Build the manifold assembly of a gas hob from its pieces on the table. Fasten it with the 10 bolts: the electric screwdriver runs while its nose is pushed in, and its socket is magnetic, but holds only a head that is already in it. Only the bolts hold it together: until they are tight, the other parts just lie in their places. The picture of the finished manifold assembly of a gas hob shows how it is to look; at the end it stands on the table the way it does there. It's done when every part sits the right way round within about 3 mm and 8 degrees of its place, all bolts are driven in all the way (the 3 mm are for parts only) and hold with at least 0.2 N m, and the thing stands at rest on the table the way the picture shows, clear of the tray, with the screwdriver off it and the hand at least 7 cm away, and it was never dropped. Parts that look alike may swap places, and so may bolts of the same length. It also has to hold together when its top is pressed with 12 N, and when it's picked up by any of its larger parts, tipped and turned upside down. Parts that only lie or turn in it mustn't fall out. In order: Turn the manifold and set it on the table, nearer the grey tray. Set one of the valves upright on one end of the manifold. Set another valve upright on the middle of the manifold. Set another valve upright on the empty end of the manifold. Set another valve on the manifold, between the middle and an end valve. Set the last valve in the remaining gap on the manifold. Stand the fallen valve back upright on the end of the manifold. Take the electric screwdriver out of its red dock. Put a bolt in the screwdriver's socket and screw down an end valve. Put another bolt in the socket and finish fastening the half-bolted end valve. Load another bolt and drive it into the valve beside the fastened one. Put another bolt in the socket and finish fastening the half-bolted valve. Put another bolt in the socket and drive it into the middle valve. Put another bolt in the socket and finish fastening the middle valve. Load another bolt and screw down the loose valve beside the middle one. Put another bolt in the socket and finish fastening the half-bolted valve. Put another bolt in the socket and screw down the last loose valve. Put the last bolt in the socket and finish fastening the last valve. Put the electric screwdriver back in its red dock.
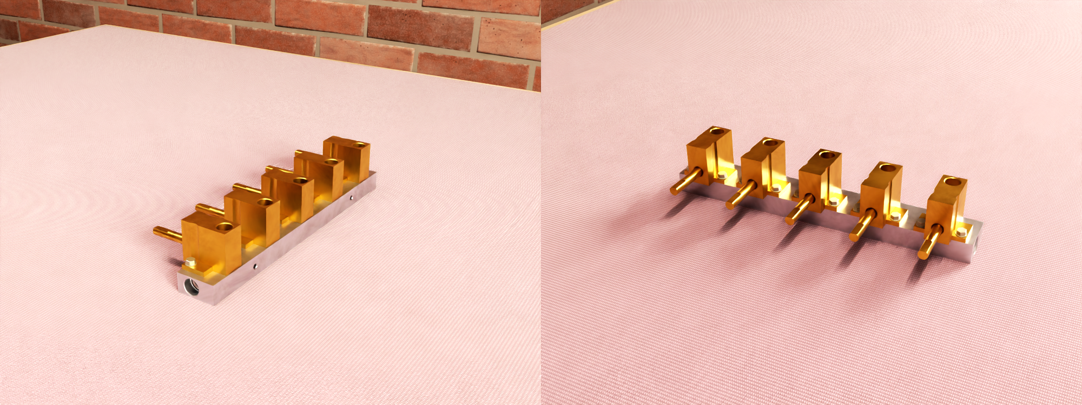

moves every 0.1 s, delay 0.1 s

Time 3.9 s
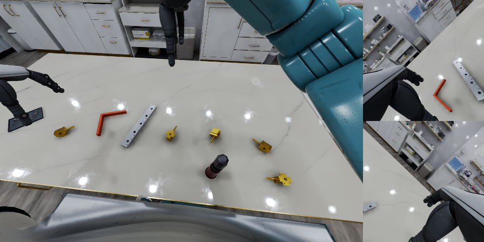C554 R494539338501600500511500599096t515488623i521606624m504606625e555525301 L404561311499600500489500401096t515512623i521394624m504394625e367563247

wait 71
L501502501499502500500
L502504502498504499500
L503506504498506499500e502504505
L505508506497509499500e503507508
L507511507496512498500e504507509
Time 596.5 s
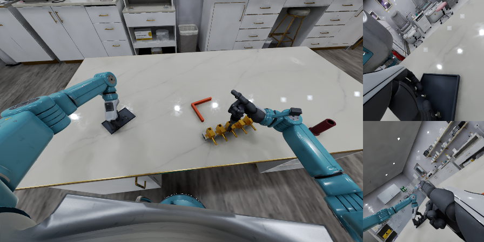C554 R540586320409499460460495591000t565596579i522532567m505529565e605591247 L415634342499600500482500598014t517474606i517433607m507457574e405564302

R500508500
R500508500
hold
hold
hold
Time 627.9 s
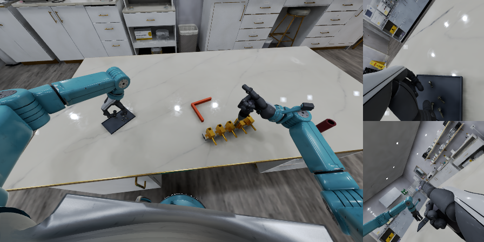C555 R549582323408493461461496592000t564596579i522532566m505529564e604592248 L417626348513598488597490522014t517474607i518432607m506457574e398557301

L488503502508487510500
L490502501506489509500
L492501501505491507500
L496501501503494504500
hold
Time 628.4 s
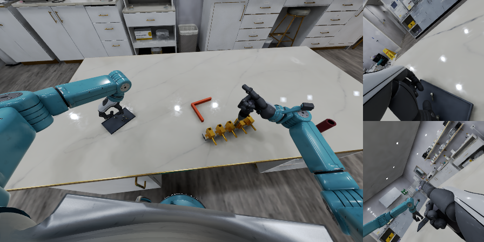C555 R549582323408493460461496592000t564596579i522532566m505529564e604592248 L411627349501600500592500539014t517474607i518432607m506457574e399559301

L499500500
hold
hold
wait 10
L500501500
R500501500 L501504501
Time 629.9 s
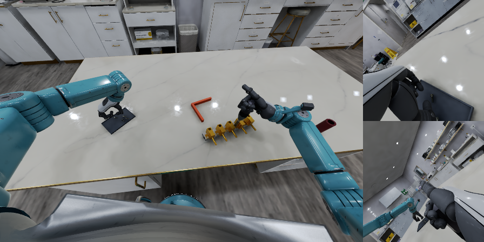C555 R549582323408493460461496592000t564596579i522532566m505529564e604592248 L411627349500600500592500540014t517474607i518432607m506457574e399559301

R500502500 L501507502
R500503499 L501511503
R499503499 L501513504501500500500
R499503500 L500510503
R499503500 L500507501
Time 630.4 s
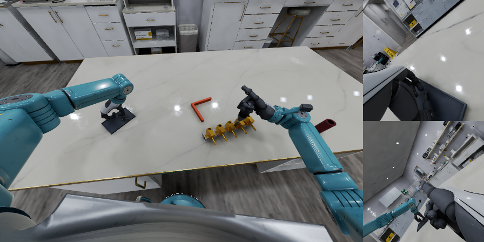C554 R549583323408493461461496592000t564596579i522532566m505529564e603592248 L412632351500600501592499540014t517474607i518432607m506457574e402561302

R499504500 L500505500
R499505499 L500503500
R499505499
R500505499 L500501501i499500501
R500506500
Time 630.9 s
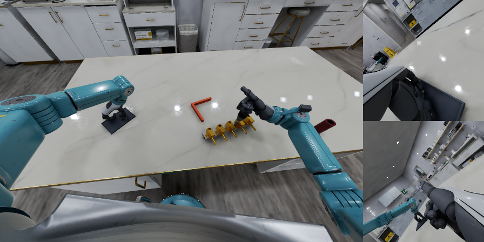C554 R548584323408495460461495592000t564596579i522532566m505529564e603592248 L412634351500600501592499540014t517474607i518432607m506457574e402562302

R501506500
R500506500
R500506500
R500507500
R500507499
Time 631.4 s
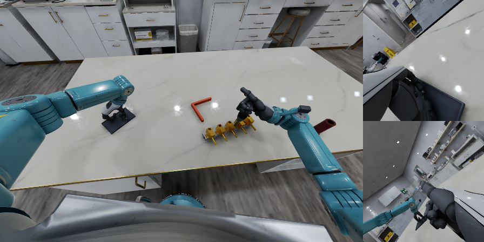C554 R548585323408495460461495592000t564596579i522532566m505529564e603592248 L411634351500600501592500540014t517474607i517433607m506457574e402562302

hold
hold
hold
hold
hold
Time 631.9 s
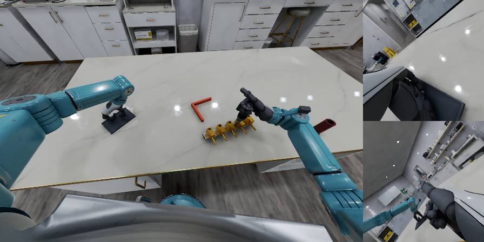C554 R548585322408496460461495592000t564596579i522532566m505529564e603592248 L411634351500600501592500540014t517474607i517433607m506457574e402562302

hold
L501502500
hold
L501503500
Lt500495500i500504501
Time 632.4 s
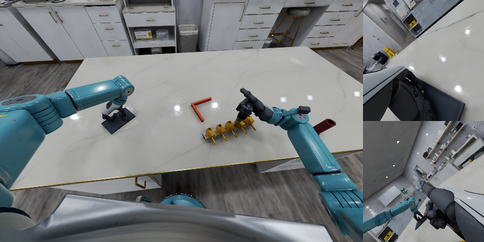C554 R548586322408496460461495592000t564596579i522532566m505529564e603593248 L411634351500600501592500540014t517474607i517433607m506457574e402562302

hold
Li500505501
L500504500i500504500
hold
L500503500t500498500
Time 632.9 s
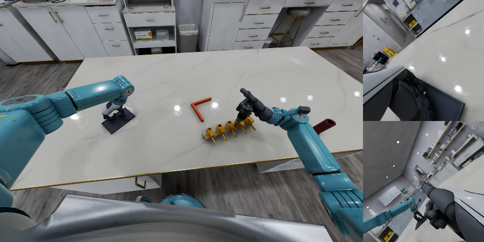C554 R548586322408495460461495592000t564596579i522532566m505529564e603593248 L411634351500600501592500540006t517469606i518438607m506457574e402562302

Lt500501500i500502500m500500499
Lt501498499i501504499m500500497
L501503501t501496498i501506498
Lm500500497
L501503500t500496499i500504500m500500497
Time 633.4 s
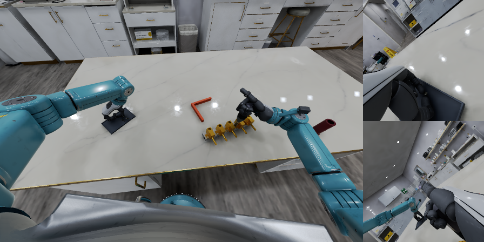C554 R548586322408495460460495592000t564596579i522532566m505529564e603593248 L411634351500600501592500540000t518465604i519444605m506457571e403562302

Lm500500497
Lt500498500i500502501m500500497
L501503500t500498500m500500497
Lt500500501i500499502m500500497
Lt500502501m500499498
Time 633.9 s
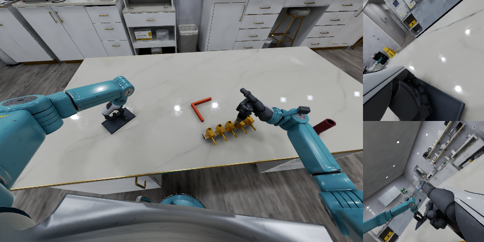C554 R548586322408495460461495592000t564596579i522532566m505529564e603593248 L411634351500600501592500540000t518462604i519446605m507457566e402562302

L501504501t500500501i500500502m500499500
Lt500498499i500502500
Lt500497499i500503500m500500499
L501503501t500497499i500503500m500500498
L501503500m500499498
